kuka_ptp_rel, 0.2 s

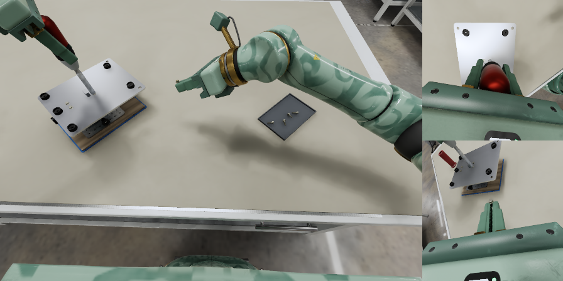R joints 76 25 -68 104 -121 55 -4, 535 77 129, 19 82 -54, 88 -39 -27, 3. L joints 98 61 -66 99 132 -114 21, 556 313 198, 16 -23 -96, -81 -58 0, 36. Torso joints 199. Base. Camera 198 2 455, 51 1 -86, 3 -100 0

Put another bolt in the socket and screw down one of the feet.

R: PTP_REL {A1 -2.47, A2 -5.16, A3 -0.13, A4 -1.97, A5 -3.07, A6 -8.23, A7 -3.96}
R: GRIP(0.4)
L: GRIP(0.0)
